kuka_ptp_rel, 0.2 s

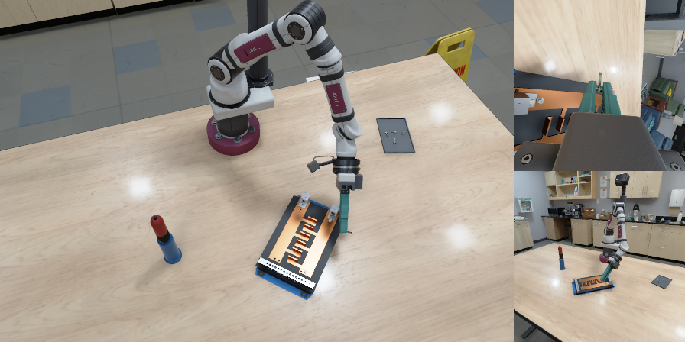R joints -39 42 114 -111 47 49, 455 170 91, 71 -25 -66, 60 -28 75, 8. Camera 839 -153 972, -57 15 -81, 29 96 -2

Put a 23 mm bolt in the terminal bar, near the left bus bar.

PTP_REL {A1 2.76, A2 2.34, A3 2.90, A4 -9.37, A5 8.28, A6 -12.32}
GRIP(0.0)
